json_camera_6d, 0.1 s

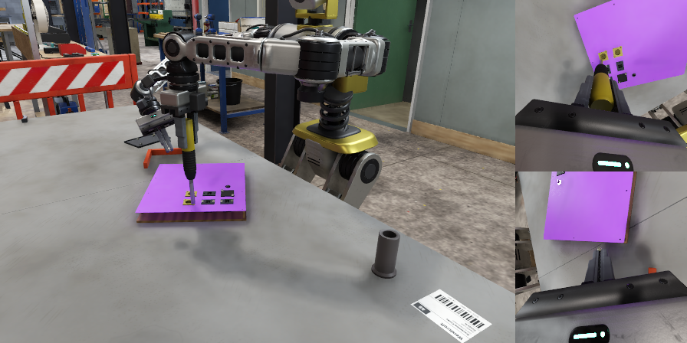R -280 -75 1232, 45 88 -16, -88 41 -21, 2. L -161 -72 905, 0 92 39, 45 -34 82, 30. Base. Camera 485, 0 -92 -39
{"right": {"position": [-0.280, -0.075, 1.232], "rotation": [0.120, -0.239, -0.964, -0.885, 0.415, -0.213], "gripper": 0.002}, "left": {"position": [-0.161, -0.072, 0.905], "rotation": [-0.893, -0.174, 0.416, 0.451, -0.344, 0.823], "gripper": 0.030}, "base": [0.000, 0.000, 0.000]}

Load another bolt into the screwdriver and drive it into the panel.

{"right": {"position": [-0.258, -0.055, 1.184], "rotation": [0.104, -0.386, -0.917, -0.860, 0.428, -0.278], "gripper": 0.000}, "left": {"position": [-0.161, -0.067, 0.907], "rotation": [-0.892, -0.179, 0.414, 0.451, -0.346, 0.822], "gripper": 0.020}, "base": [0.000, 0.000, 0.000]}
